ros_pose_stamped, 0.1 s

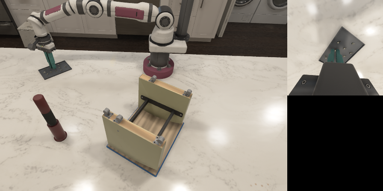R 25 -578 16, 6 -2 -100, 34 94 0, 6. Camera 796 -96 610, -69 2 -72, -1 100 4
pose: {position: {x: 0.0245, y: -0.5781, z: 0.0164}, orientation: {x: 0.173, y: 0.984, z: -0.004, w: 0.032}}
gripper: {position: 0.0060}

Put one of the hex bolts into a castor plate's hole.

pose: {position: {x: 0.0246, y: -0.5771, z: 0.0214}, orientation: {x: 0.173, y: 0.984, z: -0.005, w: 0.032}}
gripper: {position: 0.0000}
